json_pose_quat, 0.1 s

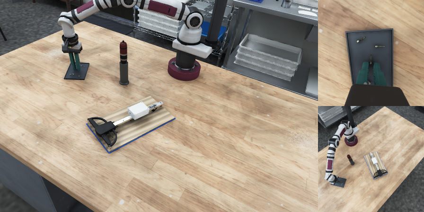R 325 -442 782, -5 -2 -100, -41 91 0, 10. Camera 1030 378 1448, -68 -33 -66, -50 86 8
{"arm": {"position": [0.325, -0.442, 0.782], "rotation": [0.029, 0.207, -0.978, 0.005], "gripper": 0.010}}

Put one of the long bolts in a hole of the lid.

{"arm": {"position": [0.325, -0.443, 0.776], "rotation": [0.024, 0.209, -0.978, 0.005]}}
